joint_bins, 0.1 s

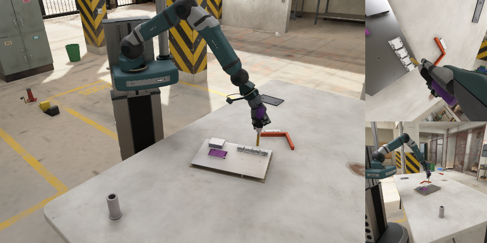R joints -49 51 94 -3 -106, 526 472 168, 84 8 -53, -44 66 -61, 0, tips 71 93 78, 22 50 86, 5 41 73. Torso joints 716. Base. Camera 1520 -133 815, -85 21 -48, 26 96 -4

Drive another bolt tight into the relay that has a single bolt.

128 127 129 129 128 0 128 128 128 128 128 128 128 128 128 128 128 128 128
